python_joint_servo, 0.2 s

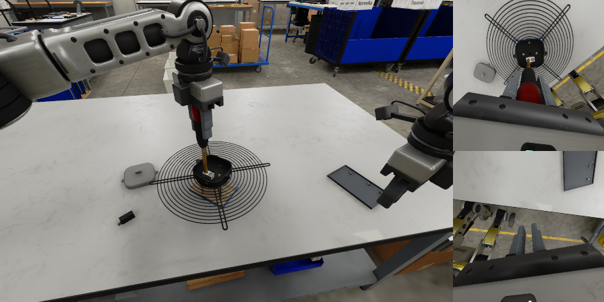R joints 81 74 -71 124 -86 99 20, 348 -301 942, -1 0 -100, 50 -87 0, 14. L joints 98 17 -85 75 -85 98 8, 505 57 990, 0 -1 -100, -78 -63 0, 35. Torso joints 359. Base. Head 0 40. Camera 125 0 1242, 77 0 -64, 0 -100 0
right.servo_j([1.407, 1.292, -1.243, 2.160, -1.508, 1.736, 0.346])
right.gripper.move(0.014)
left.servo_j([1.705, 0.301, -1.487, 1.306, -1.477, 1.708, 0.132])
left.gripper.move(0.035)
torso.move(0.359)
base.move(0.000, 0.000, 0.000)
head.move(0.000, 0.697)

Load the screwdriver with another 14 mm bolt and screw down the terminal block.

left.servo_j([1.704, 0.298, -1.489, 1.307, -1.479, 1.706, 0.134])
left.gripper.move(0.025)
head.move(-0.002, 0.697)
